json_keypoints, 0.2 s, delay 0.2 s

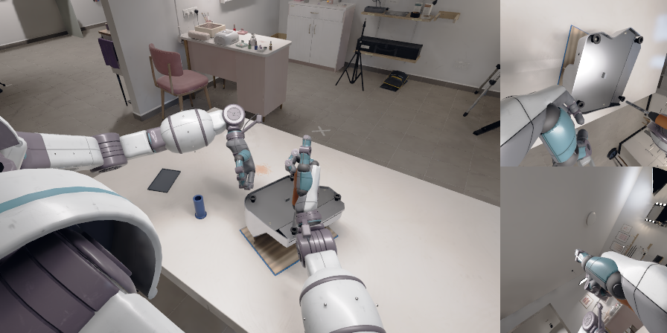R 552 -138 426, 9 95 28, 87 -21 44, 0, tips 84 117 98, 32 51 85, 7 54 84. L 568 -7 246, -85 -52 -5, -18 20 96, 3, tips 24 -41 133, 26 -75 135, 9 -54 93. Base. Camera 16 -441 884, 63 46 -63, 58 -81 -1
{"right": {"points": [541.2, -252.2, 391.8, 543.5, -135.5, 421.2, 561.0, -139.8, 430.0], "thumb": [84.3, 117.1, 98.2], "index": [32.1, 51.2, 85.2], "middle": [6.5, 54.5, 84.4]}, "left": {"points": [670.4, 55.0, 252.3, 565.8, -4.8, 257.5, 569.9, -9.4, 235.1], "thumb": [24.1, -41.3, 133.1], "index": [26.5, -75.3, 135.3], "middle": [8.8, -54.5, 93.1]}, "base": [0.0, 0.0, 0.000]}

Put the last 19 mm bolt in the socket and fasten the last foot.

{"right": {"points": [541.1, -252.3, 386.2, 543.6, -135.5, 415.2, 561.0, -139.7, 423.9], "thumb": [82.8, 118.2, 98.5], "index": [32.1, 52.3, 81.1], "middle": [6.8, 56.6, 80.2]}, "left": {"points": [670.2, 55.2, 252.2, 565.6, -4.5, 257.5, 569.7, -9.1, 234.9], "thumb": [24.0, -40.4, 133.1], "index": [26.8, -74.7, 135.3], "middle": [8.8, -54.6, 92.4]}, "base": [0.0, -0.1, 0.000]}
